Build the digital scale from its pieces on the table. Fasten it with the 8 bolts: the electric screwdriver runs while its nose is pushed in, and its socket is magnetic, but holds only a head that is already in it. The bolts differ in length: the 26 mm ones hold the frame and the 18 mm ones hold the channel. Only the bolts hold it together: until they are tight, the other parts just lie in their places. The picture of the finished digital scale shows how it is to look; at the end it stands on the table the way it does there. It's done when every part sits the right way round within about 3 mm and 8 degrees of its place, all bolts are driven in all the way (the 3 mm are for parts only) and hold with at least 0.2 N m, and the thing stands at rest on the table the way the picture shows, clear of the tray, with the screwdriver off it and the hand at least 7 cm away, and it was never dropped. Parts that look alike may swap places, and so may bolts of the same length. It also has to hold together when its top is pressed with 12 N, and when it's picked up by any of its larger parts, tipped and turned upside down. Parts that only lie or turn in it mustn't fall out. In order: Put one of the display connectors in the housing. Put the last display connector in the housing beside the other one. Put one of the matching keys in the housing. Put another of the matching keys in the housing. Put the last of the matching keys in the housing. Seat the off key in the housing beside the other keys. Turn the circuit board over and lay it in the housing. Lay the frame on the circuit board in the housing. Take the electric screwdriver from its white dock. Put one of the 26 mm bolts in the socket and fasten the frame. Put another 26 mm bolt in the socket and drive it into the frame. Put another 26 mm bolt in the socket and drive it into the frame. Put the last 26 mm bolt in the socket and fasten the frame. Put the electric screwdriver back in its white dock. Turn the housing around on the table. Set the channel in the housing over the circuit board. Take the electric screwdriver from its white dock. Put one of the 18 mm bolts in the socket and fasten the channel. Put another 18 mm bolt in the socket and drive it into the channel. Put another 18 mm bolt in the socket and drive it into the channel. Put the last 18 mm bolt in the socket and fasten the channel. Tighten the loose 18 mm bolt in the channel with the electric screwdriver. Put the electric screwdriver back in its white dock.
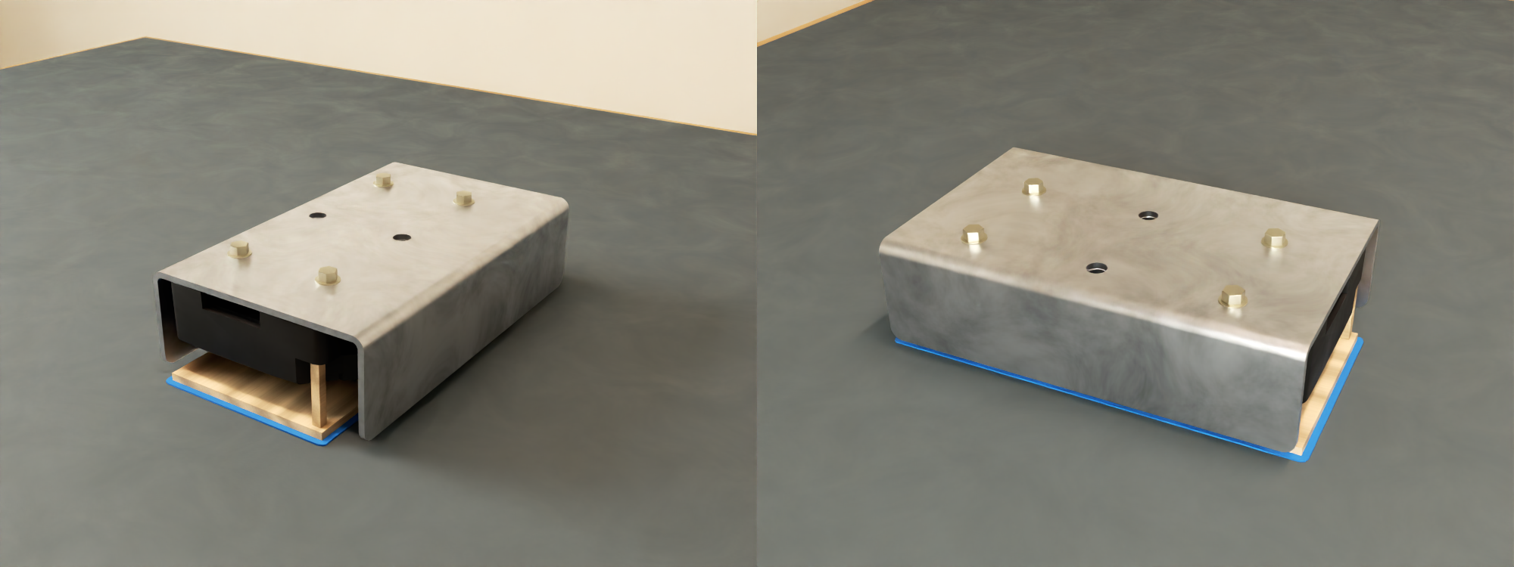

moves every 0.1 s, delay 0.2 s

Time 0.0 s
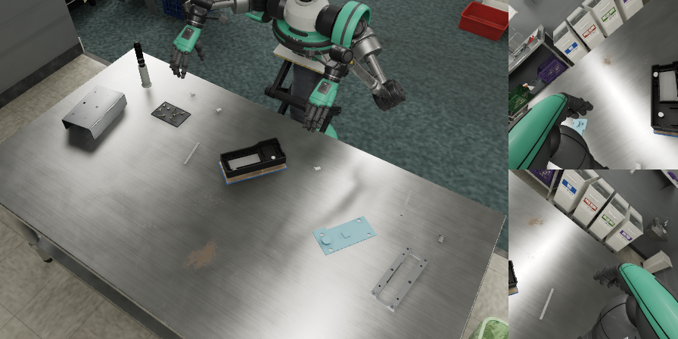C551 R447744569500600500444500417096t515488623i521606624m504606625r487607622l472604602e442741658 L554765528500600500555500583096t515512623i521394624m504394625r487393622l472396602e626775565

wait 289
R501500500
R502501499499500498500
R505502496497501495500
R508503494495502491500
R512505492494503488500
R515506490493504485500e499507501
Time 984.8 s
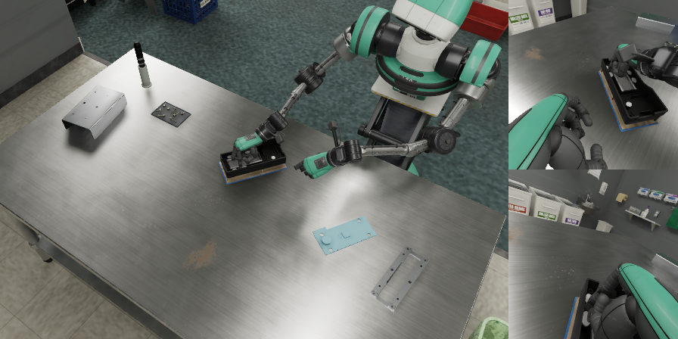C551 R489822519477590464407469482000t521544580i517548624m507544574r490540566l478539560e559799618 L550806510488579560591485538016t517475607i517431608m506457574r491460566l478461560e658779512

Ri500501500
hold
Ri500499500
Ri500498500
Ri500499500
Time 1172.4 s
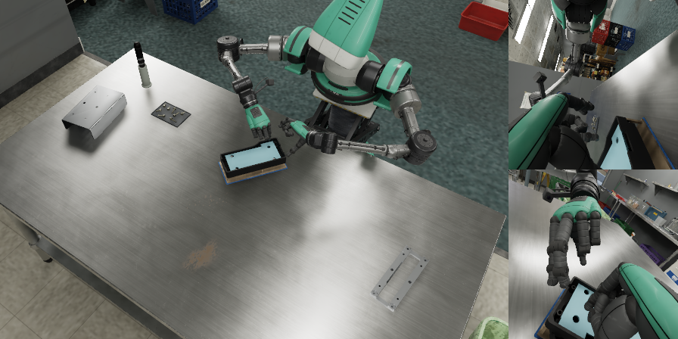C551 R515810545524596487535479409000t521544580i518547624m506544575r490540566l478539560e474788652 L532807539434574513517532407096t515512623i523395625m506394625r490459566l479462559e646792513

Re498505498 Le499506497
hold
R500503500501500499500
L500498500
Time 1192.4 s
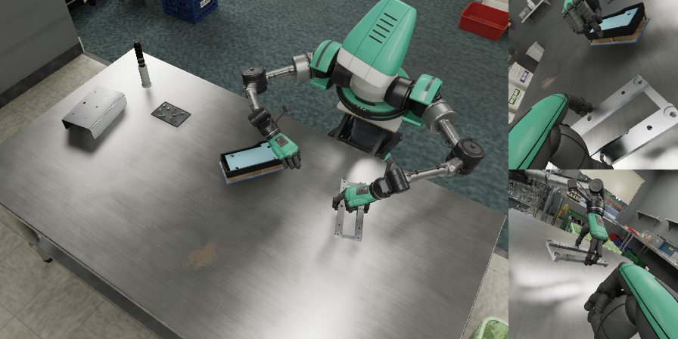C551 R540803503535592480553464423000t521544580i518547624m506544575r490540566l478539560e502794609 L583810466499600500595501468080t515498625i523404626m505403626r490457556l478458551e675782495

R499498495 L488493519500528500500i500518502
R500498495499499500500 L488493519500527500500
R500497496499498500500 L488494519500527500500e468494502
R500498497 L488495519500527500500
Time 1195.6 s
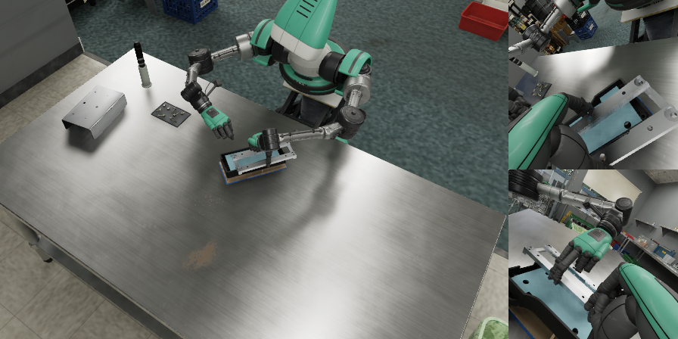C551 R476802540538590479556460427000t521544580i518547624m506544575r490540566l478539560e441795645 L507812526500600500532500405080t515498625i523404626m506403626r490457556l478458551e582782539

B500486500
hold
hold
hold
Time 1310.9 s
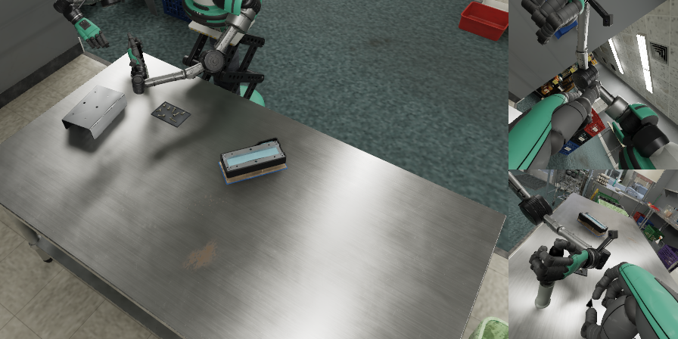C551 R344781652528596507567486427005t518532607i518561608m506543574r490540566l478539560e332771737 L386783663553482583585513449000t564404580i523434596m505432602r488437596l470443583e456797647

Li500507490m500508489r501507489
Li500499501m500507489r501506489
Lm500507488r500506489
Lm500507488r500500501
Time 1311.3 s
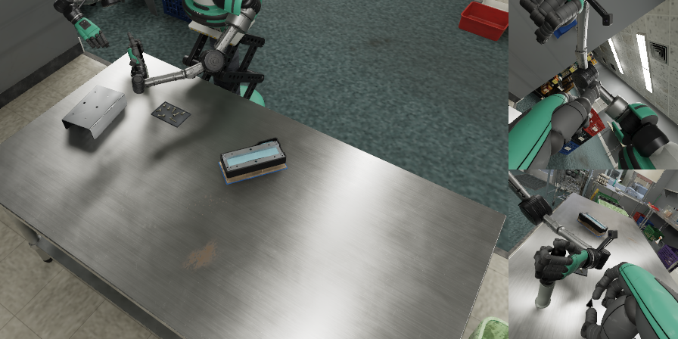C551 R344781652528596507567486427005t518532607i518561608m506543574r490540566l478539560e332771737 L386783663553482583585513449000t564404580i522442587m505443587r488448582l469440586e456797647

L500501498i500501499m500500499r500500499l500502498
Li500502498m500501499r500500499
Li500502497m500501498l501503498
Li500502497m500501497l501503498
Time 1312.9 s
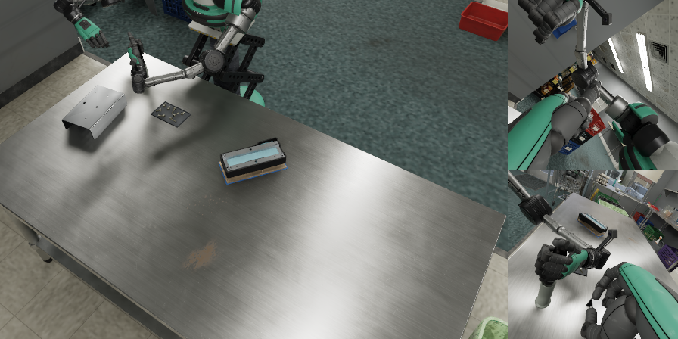C551 R344781652528596507567486427005t518532607i518561608m506543574r490540566l478539560e332771737 L386783663553482583585513449000t564404579i522446584m505448582r488451579l470447579e456797647

hold
Lm500501497r500501497
Li500502497l500501499
Lm500501497
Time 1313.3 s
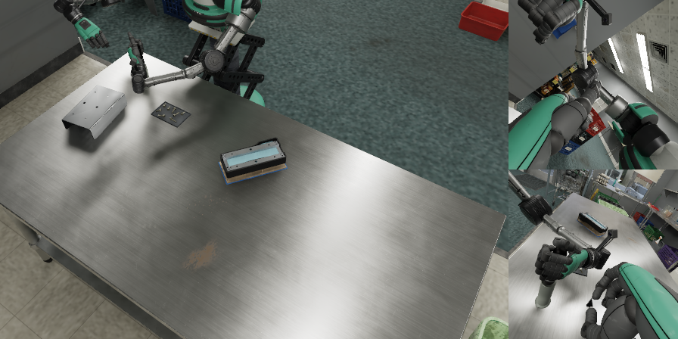C551 R344781652528596507567486427005t518532607i518561608m506543574r490540566l478539560e332771737 L386783663553482583585513449000t565404579i522447583m505449581r488451579l471448579e456797647

L500495499
L499486499m500501497r500501497l500501499
L499477499m500501497
L500473500i500501497r500501497l500501499
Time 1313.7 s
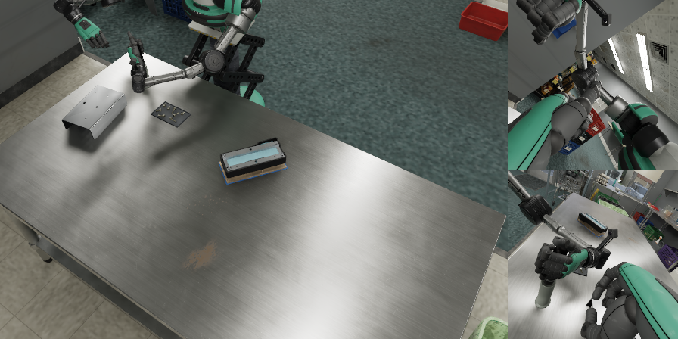C551 R343782652528596507567486427005t518532607i518561608m506543574r490540566l478539560e332771737 L385781663553482583585513449000t565404579i522448582m505450581r488452578l471449578e456797647

L500472502m500501497
L499472502i500501497l500501499
L499472502i500501497m500501497r500501497
L499472502l500501499e499491494
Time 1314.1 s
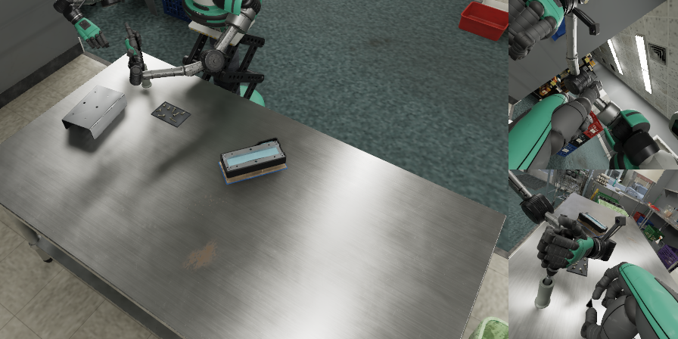C551 R344781651528596507567486427005t518532607i518561608m506543574r490540566l478539560e332771737 L385769663552482583585513449000t565404579i522449582m505451580r488453578l471450577e456795645

L499472502i500501497m500501497
L499471502i500501497m500501497r500501497l500501499
L499474502m500501496
L499478502i500501497
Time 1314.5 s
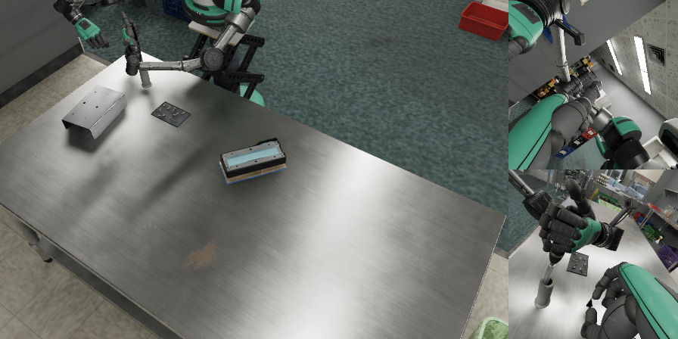C551 R344781651528596507567486427005t518532607i518561608m506543574r490540566l478539560e332771737 L384757664552481583585513449000t565404579i522450581m505452579r488455577l471451577e454791643

L500486501i500501497r500501497
Li500501497m500501496
Li500501497
Li500501497r500500497l501501499
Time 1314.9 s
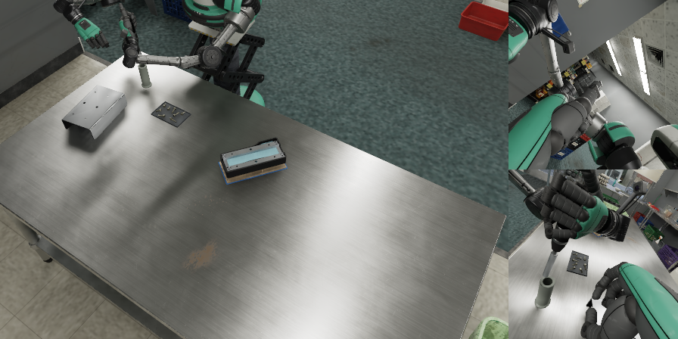C551 R344781652528596507567486427005t518532607i518561608m506543574r490540566l478539560e332771737 L384751664552481583585513449000t565404579i522451580m505453578r489456576l471451577e453789643

Li500501497r500500497
Lm500501496
Li500501497r500500497l500501499
hold
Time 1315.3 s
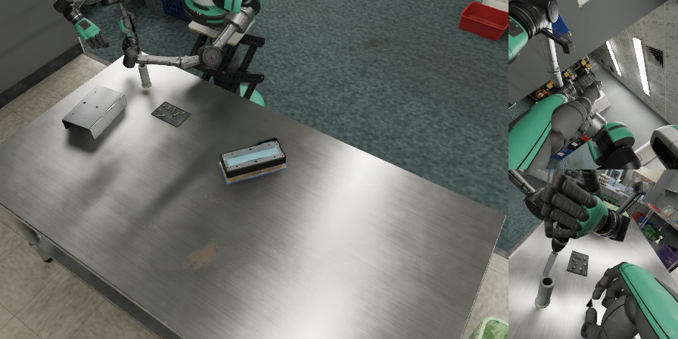C551 R344781652528596507567486427005t518532607i518561608m506543574r490540566l478539560e332771737 L384751664552481583585513449000t565405579i522452579m505454577r489457576l471452576e454789643

Li500501497r500500497
Ll500501499
Lr500500497
L501498501499500501500i500501497
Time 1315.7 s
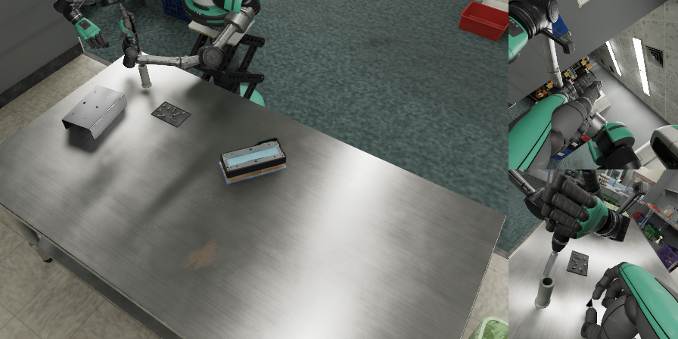C551 R344781651528596507567486427005t518532607i518561608m506543574r490540566l478539560e332771737 L384751664552481583585513449000t565405579i522453578m505455577r489457575l471453576e454789643

Ll500501499
Lm500500496r500500497
hold
Li500501497l500501499
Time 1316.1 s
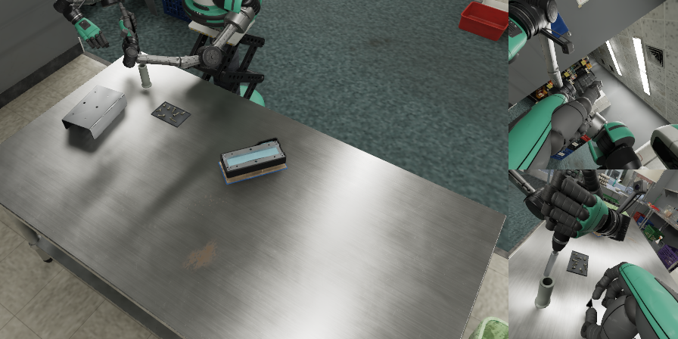C551 R344781651528596507567486427005t518532607i518561608m506543574r490540566l478539560e332771737 L384751665552482583585513449000t565405579i522453578m505455577r489458575l471454575e454789643

Lm500500496r500500496
hold
Li500501497l500501498
Lm500500496
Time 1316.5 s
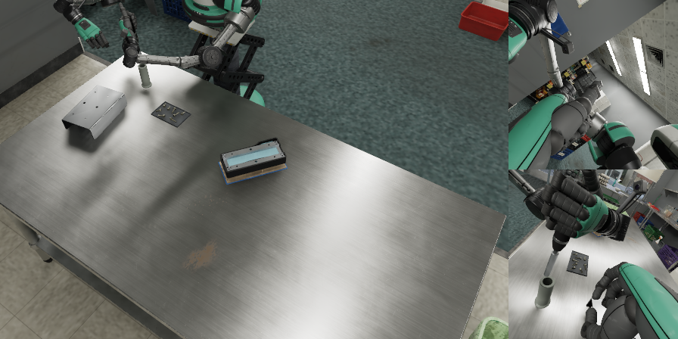C551 R344781651528596507567486427005t518532607i518561608m506543574r490540566l478539560e332771737 L384751665552482583585513449000t565405579i522454578m505456576r489459574l471454575e454789643

Lr499500496
Li500501497m500500496
hold
Lm500500496r500500496
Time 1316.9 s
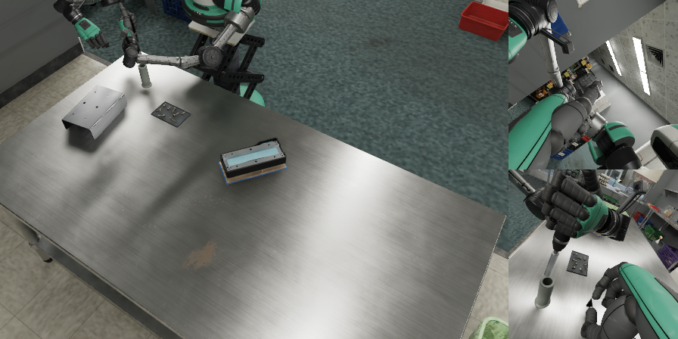C551 R344781651528596507567486427005t518532607i518561608m506543574r490540566l478539560e332771737 L384751665552482583585513449000t565405579i522454577m505456576r488459574l471455574e454789643

Li500501497
hold
Lm500500496
Li500501496r500500496
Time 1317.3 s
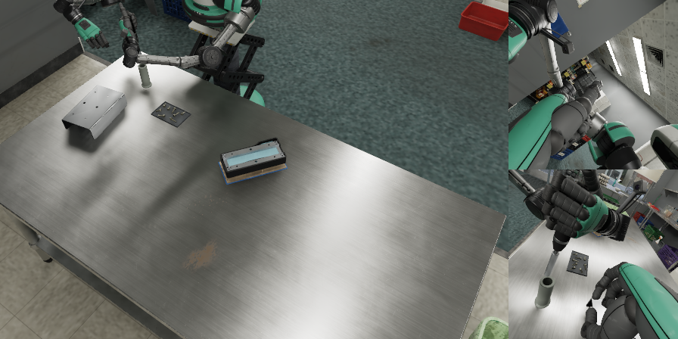C551 R344781651528596507567486427005t518532607i518561608m506543574r490540566l478539560e332771737 L384751665552482583585513449000t565405579i522455577m505457576r488460573l471455574e454789643

hold
hold
Lm500500496
Ll500501499
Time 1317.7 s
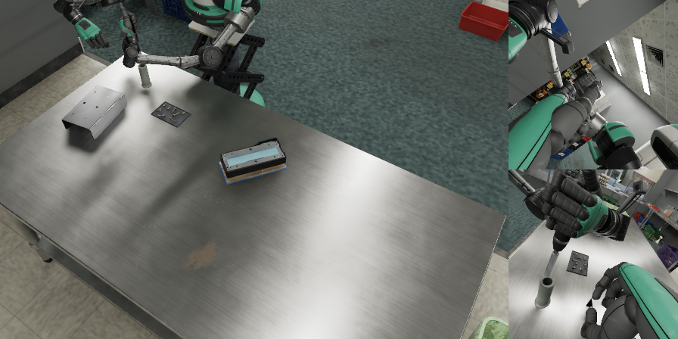C551 R344781651528596507567486427005t518532607i518561608m506543574r490540566l478539560e332771737 L384751665552482583585513449000t566405579i522455577m505457575r489460573l471455574e454789643

hold
hold
Ll500501498
Lm500500496
hold
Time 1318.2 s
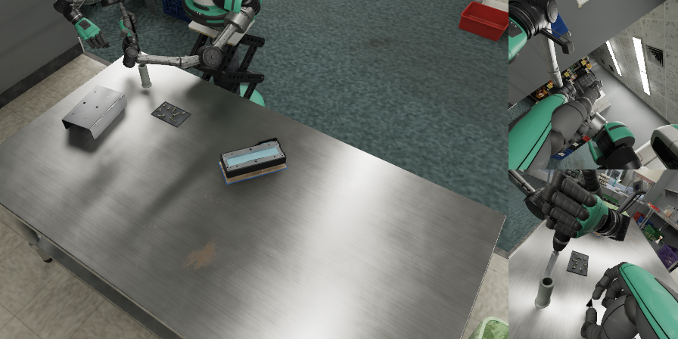C551 R344781651528596507567486427005t518532607i518561608m506543574r490540566l478539560e332771737 L384751665552482583585513449000t566405579i522455576m505457575r489460573l471456574e454789643

hold
Lm500500495
hold
Lr500500496
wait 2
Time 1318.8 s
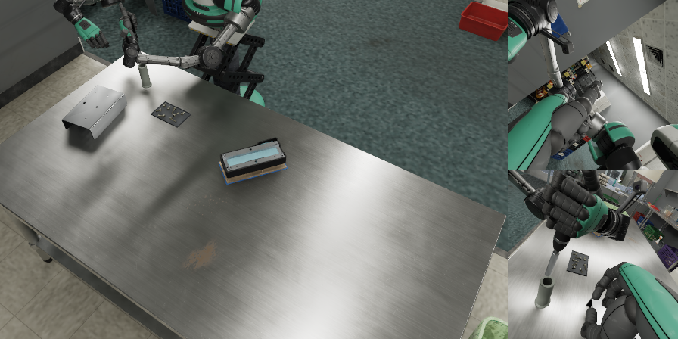C551 R344781651528596507567486427005t518532607i518561608m506543574r490540566l478539560e332771737 L384751665552482583585513449000t566405579i522455576m505458575r489460573l471457573e454789643

hold
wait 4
R500500500500501500500 L500496499
R498501500500505501500 L501487496500498500500
R495501500500509503500e497497513 L503478489500495501500
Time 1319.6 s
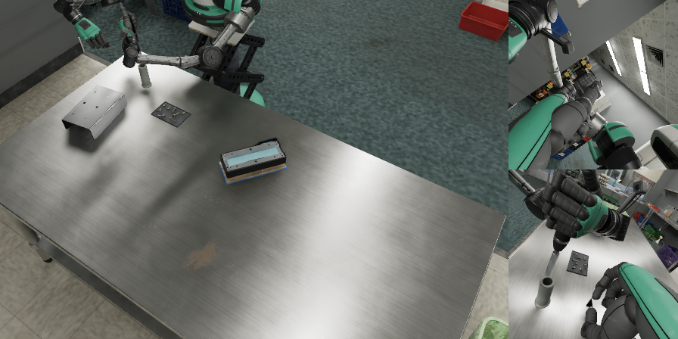C551 R343782651528596507567486427005t518532607i518561608m506543574r490540566l478539560e332771737 L384750664552482583585513449000t566405579i522456576m505458575r489461573l471457573e453789643

R492502500500513504500 L507472476502491502500
R490502500500517505500 L511469464503487503500
R490503500499519505500 L512469459503485504500
R489503500499520505500 L511469458504485504500
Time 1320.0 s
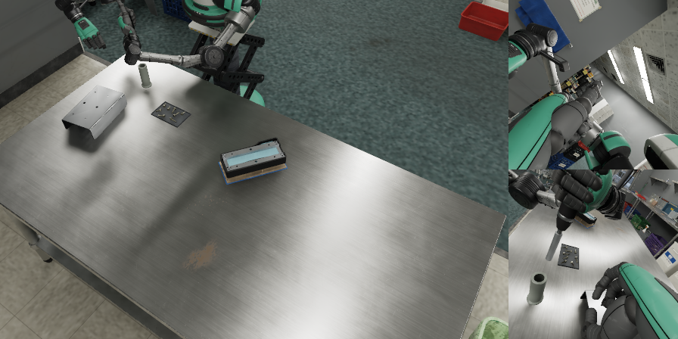C551 R340783651523597502552490415005t518532607i518561608m506543574r490540566l478539560e331770744 L386739654542480589591516461000t566405579i522456576m505458575r489461572l471457573e457786638

R488503500499520505500 L509468459504485504500e515488486
R488503500500519506500 L509469460504485503500
R489503499500519506500 L509469459504485503500
R490503499499519505500 L509469459504484504500
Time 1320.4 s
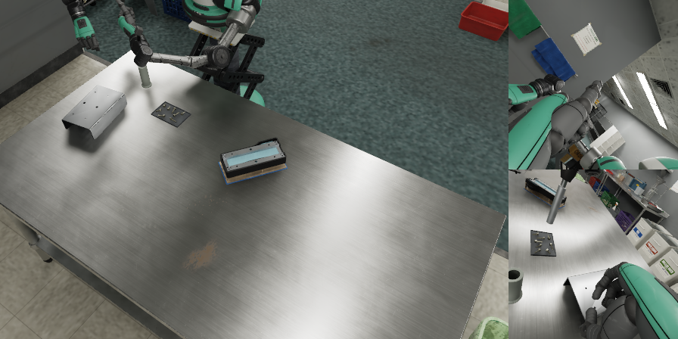C551 R334784650515599496526492404005t518532607i518561608m506543574r490540566l478539560e330770752 L390726636521477595596523484000t566405579i522456576m505458575r489461572l471457573e463781632

R490503500499520505500 L509469460504484504500
R489503500500519506500 L509469460504485503500
R490503499500518506500 L509469461504486503500
R491503500499517505500 L508471464503486503500
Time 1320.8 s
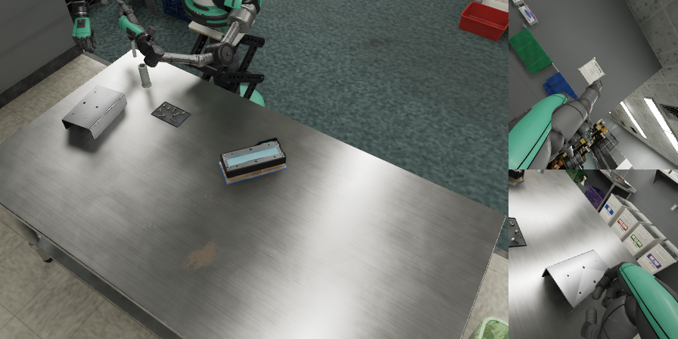C551 R329786650505600492497492400005t518532607i518561608m506543574r490540566l478539560e330769757 L393712618500471596596528508000t566405579i522456576m505458575r489461572l471457573e467774628

R493502500499513503500e500496504 L506478473503489503500
R495501500500508502500 L503485484502493502500e499492500
L501493493
R500500501500501501500 L500498499500499500500
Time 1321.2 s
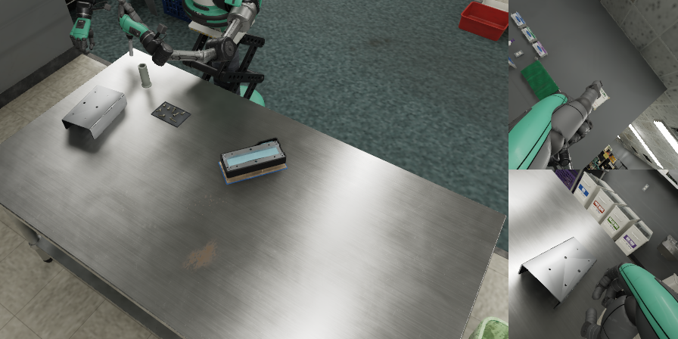C551 R325787649498600491478491403005t518532607i518561608m506543574r490540566l478539560e330767758 L396702605486467593592531525000t566405579i522456576m505458575r489461572l471457573e468767627

hold
hold
hold
L500499501
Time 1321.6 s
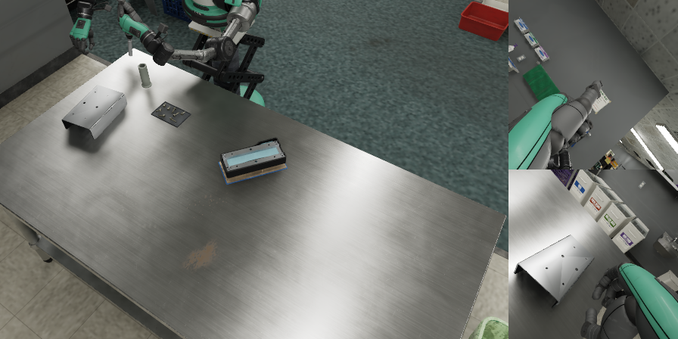C551 R325787649498600491477491403005t518532607i518561608m506543574r490540566l478539560e329767758 L395702605485467593591531526000t566405579i522456576m505458575r489461572l471457573e468767627

hold
B500505500
R500499500 B500513500
B500524500
Lr500500496 B500534501
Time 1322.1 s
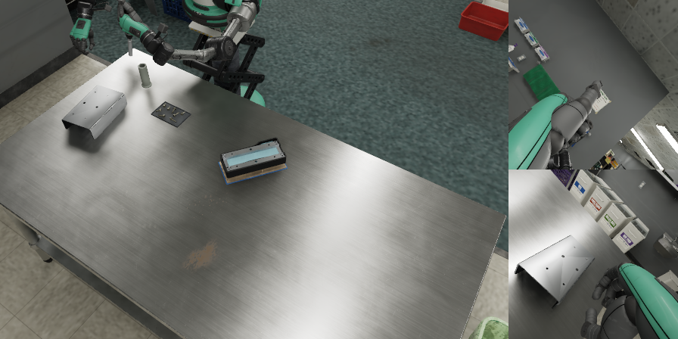C551 R327787649498600491477491403005t518532607i518561608m506543574r490540566l478539560e332767757 L396702604485467593592531526000t566405579i522456576m505458575r489461572l471457573e470767625

B501542501
B501549500
B500556500
B500561500
